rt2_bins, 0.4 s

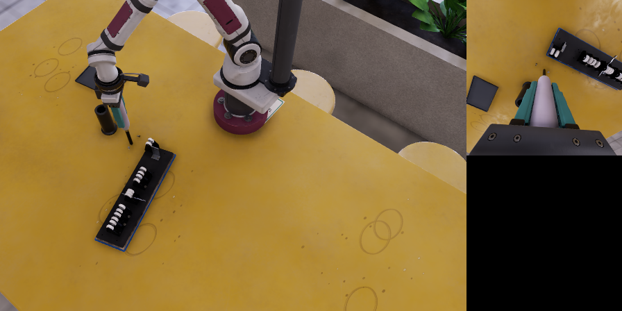R 299 -182 899, 1 -2 -100, 80 60 -1, 29. Camera 673 495 1875, -41 -32 -85, -62 79 0

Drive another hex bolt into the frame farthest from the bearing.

0 128 128 128 128 128 128 255
